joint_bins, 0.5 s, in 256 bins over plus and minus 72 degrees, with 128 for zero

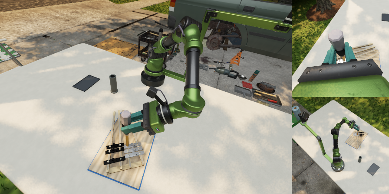R joints -51 46 -26 76 -68 84 -93, 515 128 184, 41 -76 -51, -88 -47 0, 29. Camera 721 275 562, -66 -29 -69, -47 88 8

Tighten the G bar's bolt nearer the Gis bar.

128 128 128 129 128 128 129 1
